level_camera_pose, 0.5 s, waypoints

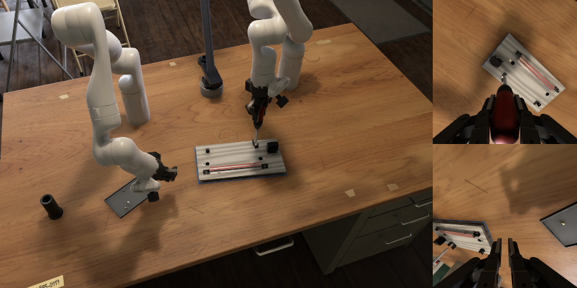R -161 1017 694, 32 88 35, -95 31 7, 11. L 144 906 880, 2 100 -1, -66 0 -75, 32. Camera 1109, 0 77 63, 100 0 0
R460754423532588535405531507011 L536726470502600499434500425032

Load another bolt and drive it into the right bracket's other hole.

R449756423520596521417505555011 L536726470502600499434500425000
